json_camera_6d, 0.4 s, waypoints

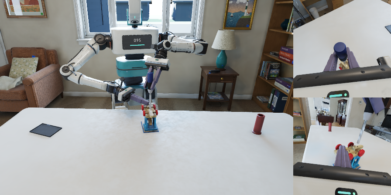R 1 32 1196, 87 36 -32, -45 36 -82, 0. L 12 -56 1046, -34 90 -28, -88 -19 44, 30. Base. Camera 642, 0 -91 -40
{"right": {"position": [0.001, 0.032, 1.196], "rotation": [0.180, -0.861, -0.475, -0.452, 0.356, -0.818], "gripper": 0.000}, "left": {"position": [0.012, -0.056, 1.046], "rotation": [-0.344, -0.397, -0.851, -0.876, -0.190, 0.443], "gripper": 0.030}, "base": [0.000, 0.000, 0.000]}

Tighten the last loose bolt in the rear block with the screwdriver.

{"right": {"position": [0.001, 0.034, 1.197], "rotation": [0.186, -0.858, -0.480, -0.452, 0.359, -0.817], "gripper": 0.000}, "left": {"position": [0.010, -0.050, 1.062], "rotation": [-0.344, -0.398, -0.850, -0.876, -0.189, 0.443], "gripper": 0.000}, "base": [0.000, 0.000, 0.000]}
